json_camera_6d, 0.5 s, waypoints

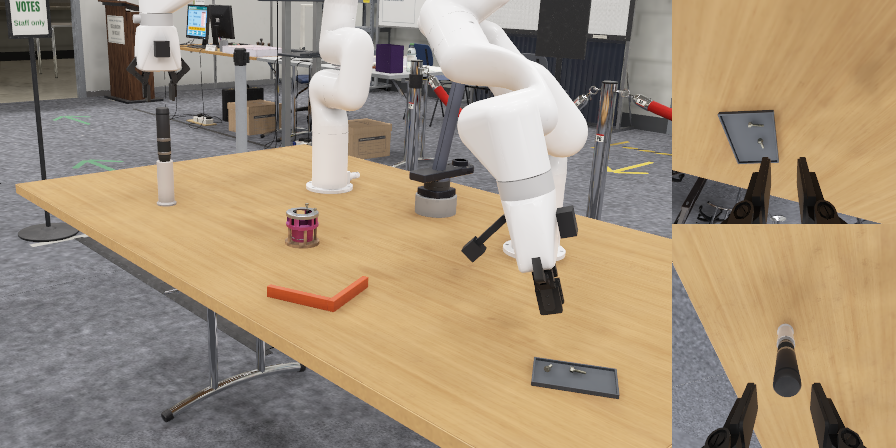R -416 -314 1805, -2 96 28, 91 -10 40, 50. L 305 99 1095, 26 95 20, 33 -28 90, 24. Camera 510, 2 -96 -29
{"right": {"position": [-0.416, -0.314, 1.805], "rotation": [-0.412, -0.266, 0.871, 0.911, -0.099, 0.401], "gripper": 0.050}, "left": {"position": [0.305, 0.099, 1.095], "rotation": [-0.909, 0.168, 0.382, 0.329, -0.275, 0.903], "gripper": 0.024}}

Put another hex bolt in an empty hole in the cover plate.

{"right": {"position": [-0.416, -0.314, 1.805], "rotation": [-0.412, -0.266, 0.872, 0.911, -0.100, 0.400], "gripper": 0.050}, "left": {"position": [0.330, 0.157, 1.062], "rotation": [-0.718, 0.597, 0.357, 0.234, -0.277, 0.932], "gripper": 0.024}}
